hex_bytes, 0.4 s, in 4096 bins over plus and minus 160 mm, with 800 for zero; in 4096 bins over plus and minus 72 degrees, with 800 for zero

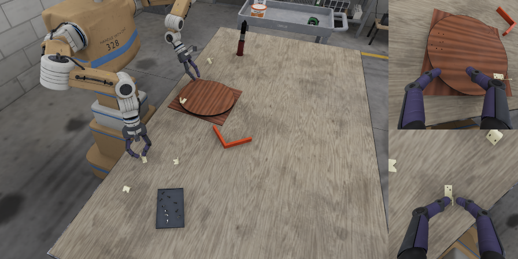R -216 801 643, 9 97 -24, -95 1 -32, 10, tips 0 -14 146, 0 13 147. L 16 758 1147, 52 73 -44, -36 -29 -89, 50, tips 0 34 146, 0 -33 147. Base. Camera 824, 1 71 70, 100 -1 0

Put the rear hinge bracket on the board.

800800800800800800FFF8008427FF8007C28018008008008008008009A2800800800800800800800800800
